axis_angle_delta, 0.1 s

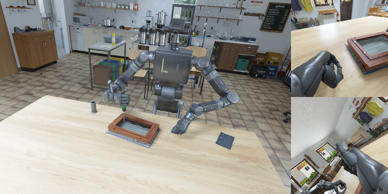R 421 -192 266, -21 97 10, 95 18 25, 0, tips 65 95 79, 22 40 70, 5 36 66, -11 33 65, -27 35 69. L 402 86 39, -9 -54 -84, -99 16 0, 0, tips 18 -41 105, 19 -53 107, 6 -45 63, -10 -43 56, -22 -42 51. Base. Camera 1392 79 779, -87 -17 -45, -23 97 7

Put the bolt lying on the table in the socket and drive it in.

right position: -1.6 5.5 0.6; rotation: 0.44 -0.54 0.72 7.7; thumb: -0.1 0.1 0.0; index: 0.0 0.1 -0.4; middle: 0.1 0.3 -0.5; ring: 0.0 0.2 -0.5; little: -0.1 0.1 -0.2
left position: 0.3 0.4 0.8; rotation: -0.95 0.20 -0.24 10.6; gripper: 0.0; thumb: 0.1 -0.5 -0.2; index: 0.1 0.6 -0.4; middle: 0.0 0.0 0.1; ring: 0.0 0.0 0.0; little: 0.1 0.1 0.1
base: 0.0 0.0 0.0
